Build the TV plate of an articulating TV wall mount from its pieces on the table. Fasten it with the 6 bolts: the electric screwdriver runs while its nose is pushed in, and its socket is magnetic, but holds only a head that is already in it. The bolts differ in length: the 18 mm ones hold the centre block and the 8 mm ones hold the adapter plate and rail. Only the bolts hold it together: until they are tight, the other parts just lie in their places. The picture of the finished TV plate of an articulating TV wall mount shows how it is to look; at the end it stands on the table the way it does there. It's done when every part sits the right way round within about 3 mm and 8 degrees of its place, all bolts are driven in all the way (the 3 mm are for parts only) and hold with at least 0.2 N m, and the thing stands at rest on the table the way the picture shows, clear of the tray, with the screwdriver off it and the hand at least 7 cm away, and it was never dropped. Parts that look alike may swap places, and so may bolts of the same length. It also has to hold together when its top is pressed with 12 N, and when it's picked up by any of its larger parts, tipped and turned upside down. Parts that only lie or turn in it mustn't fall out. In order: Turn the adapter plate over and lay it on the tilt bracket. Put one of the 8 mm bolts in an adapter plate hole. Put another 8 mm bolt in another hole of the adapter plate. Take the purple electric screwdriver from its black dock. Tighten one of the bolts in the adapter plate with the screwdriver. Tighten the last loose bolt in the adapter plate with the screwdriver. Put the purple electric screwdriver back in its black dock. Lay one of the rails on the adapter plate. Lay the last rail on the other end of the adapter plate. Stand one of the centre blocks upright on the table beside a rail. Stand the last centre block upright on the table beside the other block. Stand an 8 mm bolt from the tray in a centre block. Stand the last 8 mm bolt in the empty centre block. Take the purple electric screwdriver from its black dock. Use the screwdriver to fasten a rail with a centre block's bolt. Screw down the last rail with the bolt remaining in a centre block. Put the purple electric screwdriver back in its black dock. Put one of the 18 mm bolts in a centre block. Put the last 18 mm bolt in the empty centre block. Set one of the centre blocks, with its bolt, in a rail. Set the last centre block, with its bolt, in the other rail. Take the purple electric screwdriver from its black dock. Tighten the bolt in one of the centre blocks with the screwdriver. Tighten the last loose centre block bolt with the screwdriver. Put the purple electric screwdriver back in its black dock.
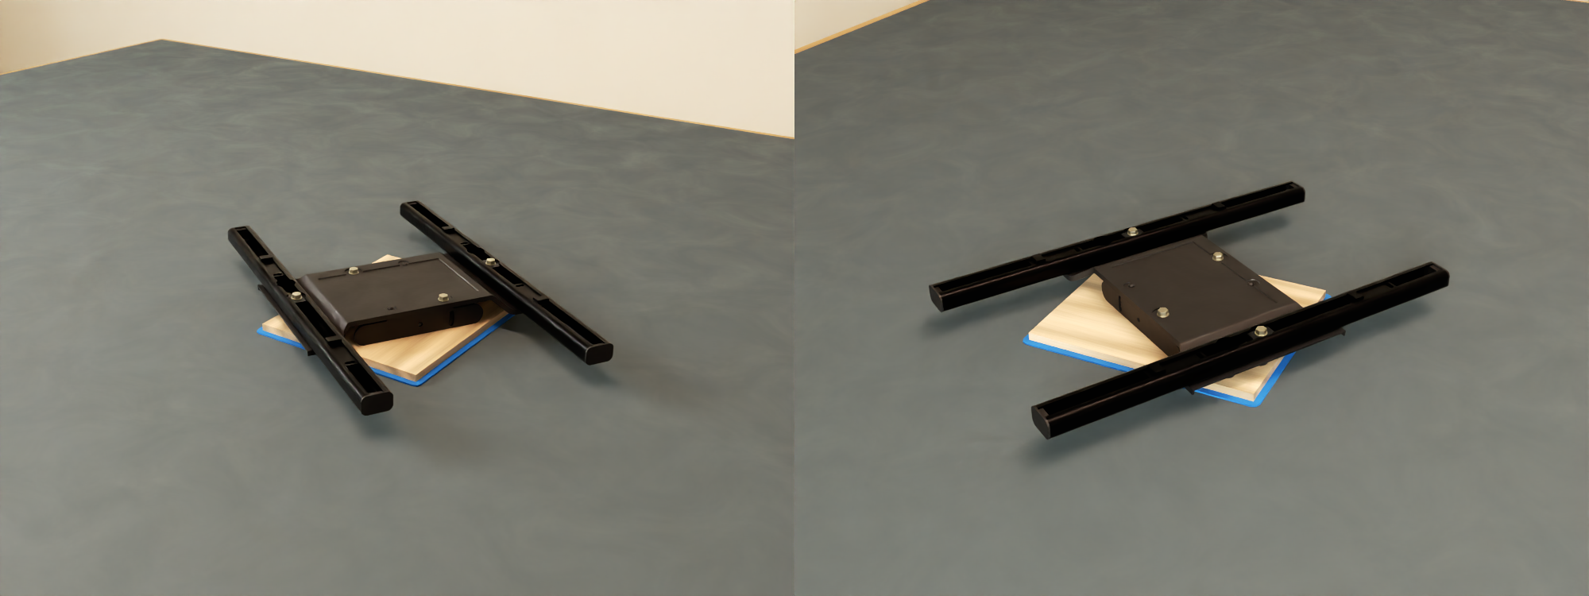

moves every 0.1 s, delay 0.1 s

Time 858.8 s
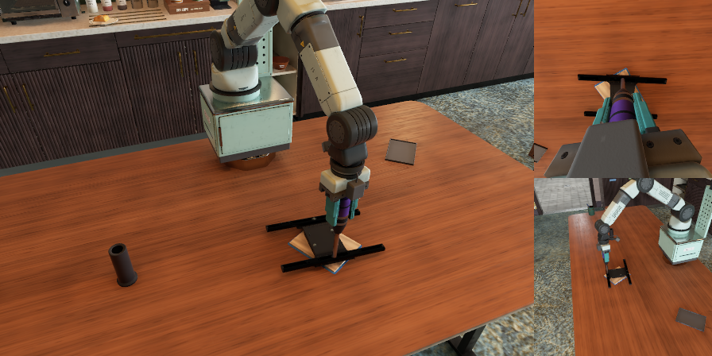C536 R540647408501600499412500453037e507538464

hold
hold
hold
hold
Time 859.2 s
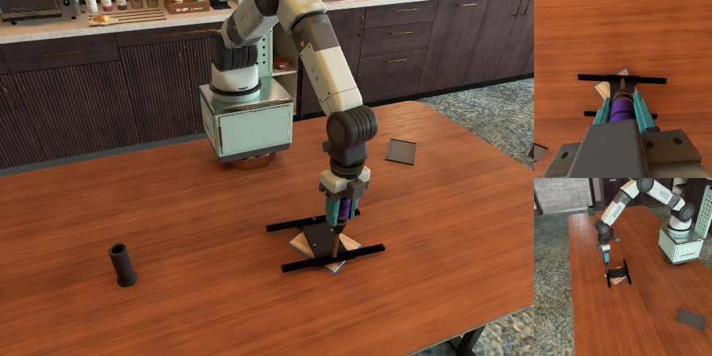C536 R540647408501600499412500453037e507538464

hold
hold
hold
hold
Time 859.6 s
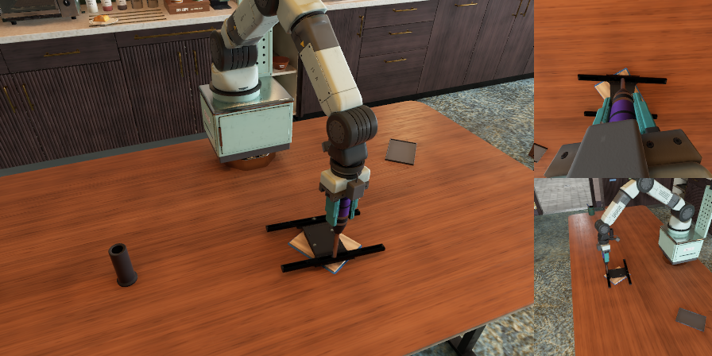C536 R540647408501600499412500453037e507538464

hold
hold
hold
hold
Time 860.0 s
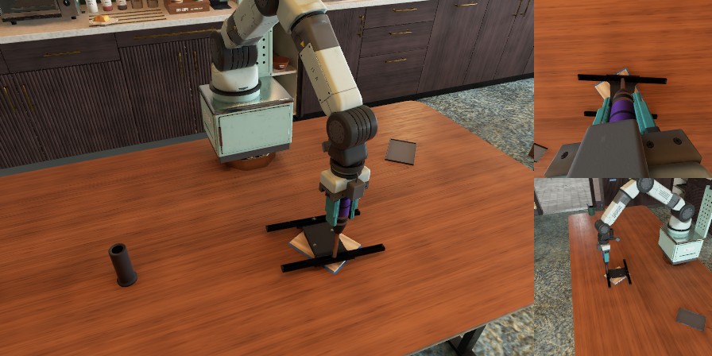C536 R540647408501600499412500453037e507538464

hold
hold
hold
hold
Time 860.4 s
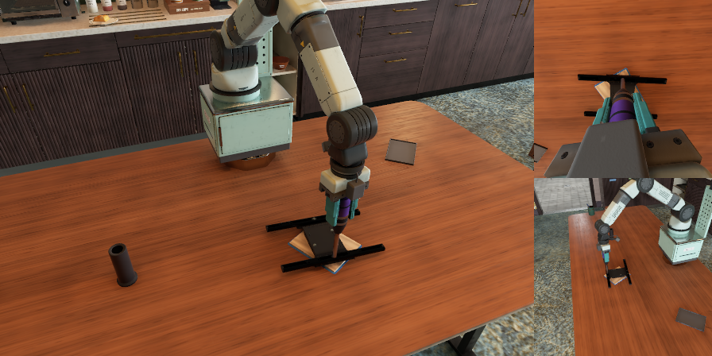C536 R540647408501600499412500453037e507538464

hold
hold
hold
hold
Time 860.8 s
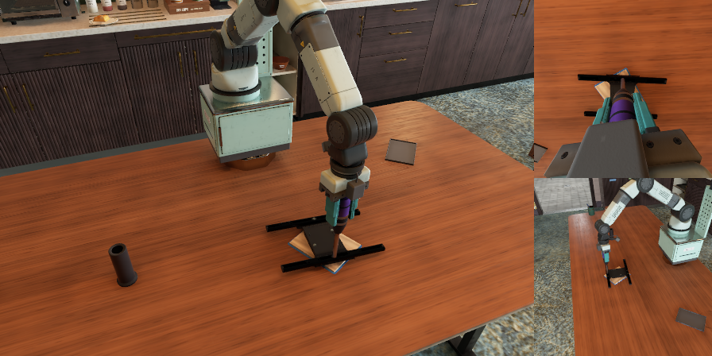C536 R540647408501600499412500453037e507538464

hold
hold
hold
hold
